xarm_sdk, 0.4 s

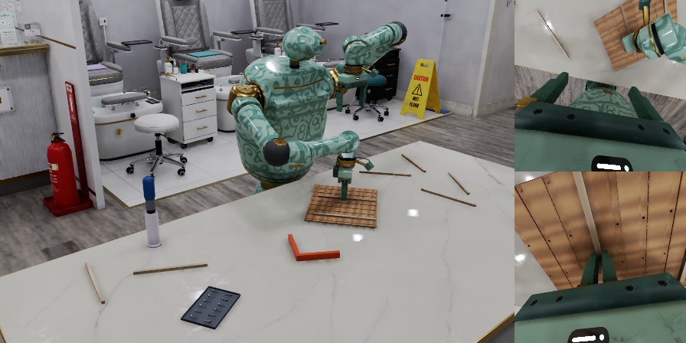R 435 -27 22, 0 0 -100, 64 -77 1, 9. L 338 86 327, 0 0 -100, 0 -100 0, 110. Base. Camera 1597 -1322 816, -74 56 -38, 61 79 0
right.set_servo_cartesian([435.0, -27.0, 22.4, 179.7, 0.1, 39.7])
right.set_gripper_position(69)
left.set_servo_cartesian([337.9, 85.5, 326.6, 180.0, 0.2, 0.0])
left.set_gripper_position(850)
base.move(0.0, 0.0, 0.0)

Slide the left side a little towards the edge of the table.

right.set_servo_cartesian([434.5, -26.4, 22.9, 179.7, 0.2, 39.7])
right.set_gripper_position(0)
left.set_servo_cartesian([338.3, 86.6, 326.0, 180.0, 0.2, 0.0])
